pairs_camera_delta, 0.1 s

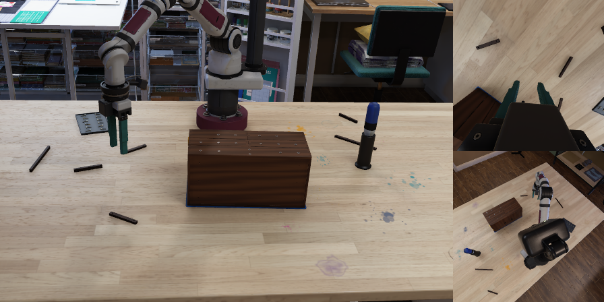R -279 -14 1437, -4 87 49, -66 -39 64, 39. Camera 808, 4 -88 -48

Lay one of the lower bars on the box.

position x=-45 y=+5 z=+35 rotation rx=-0.5 ry=+5.9 rz=+3.8 grip=-5
